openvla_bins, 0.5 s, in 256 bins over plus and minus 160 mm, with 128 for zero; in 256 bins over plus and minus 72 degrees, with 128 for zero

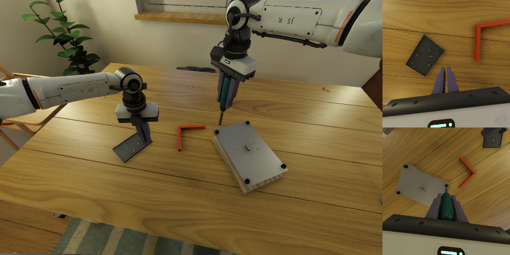R 118 -93 554, 0 65 76, -61 -60 51, 31. L -177 51 625, 0 71 70, 100 -5 4, 7. Base. Camera 1352, 0 -65 -76

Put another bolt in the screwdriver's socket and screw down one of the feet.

128 128 128 128 128 128 1 115 122 133 128 104 100 17 128 128 128
